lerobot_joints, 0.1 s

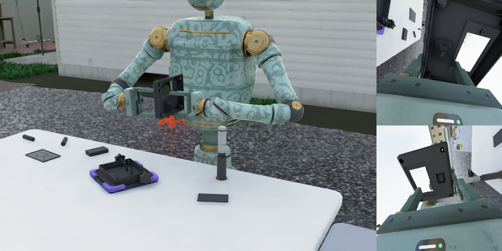R joints 21 41 -34 106 151 -63 21, 386 -71 319, -1 100 7, 0 7 -100, 89. L joints 25 39 -44 114 133 -49 28, 356 7 319, -1 -100 -2, 0 -2 100, 73. Torso joints 408. Base. Camera 1790 910 742, -83 -48 -29, -50 86 -1
{"right_j1.pos": 21.4, "right_j2.pos": 40.7, "right_j3.pos": -34.3, "right_j4.pos": 105.5, "right_j5.pos": 151.3, "right_j6.pos": -63.2, "right_j7.pos": 20.9, "right_grip.pos": 81, "left_j1.pos": 24.9, "left_j2.pos": 38.7, "left_j3.pos": -43.9, "left_j4.pos": 114.5, "left_j5.pos": 133.0, "left_j6.pos": -48.8, "left_j7.pos": 28.2, "left_grip.pos": 66, "t1.pos": 408.0, "forward.pos": 0.0, "left.pos": 0.0, "turn_left.pos": 0.0}

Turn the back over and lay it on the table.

{"right_j1.pos": 21.2, "right_j2.pos": 40.4, "right_j3.pos": -34.6, "right_j4.pos": 106.3, "right_j5.pos": 150.0, "right_j6.pos": -61.8, "right_j7.pos": 20.9, "right_grip.pos": 76, "left_j1.pos": 24.5, "left_j2.pos": 37.7, "left_j3.pos": -44.1, "left_j4.pos": 114.4, "left_j5.pos": 132.3, "left_j6.pos": -47.9, "left_j7.pos": 27.8, "left_grip.pos": 46, "t1.pos": 408.1, "forward.pos": 0.0, "left.pos": 0.1, "turn_left.pos": 0.0}
